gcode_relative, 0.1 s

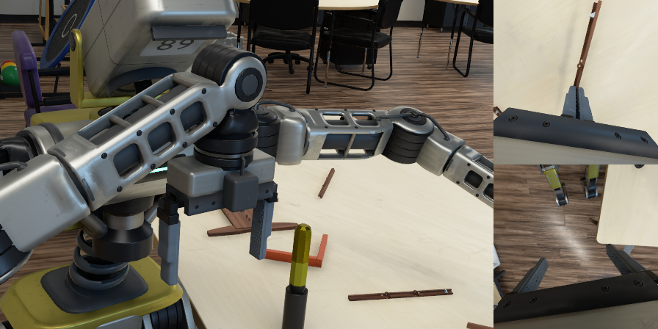R 339 -42 1111, -1 -1 -100, -1 100 -1, 110. L 388 603 822, 0 0 -100, 59 -81 0, 3. Base. Camera 903 -451 1481, -74 58 -34, 59 80 7

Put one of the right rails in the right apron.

T2 G91 G1 X0.0 Y0.0 Z0.0 A0.0 B0.0 C0.0 S0.0
M100 (base) -4.7 0.0 0.0
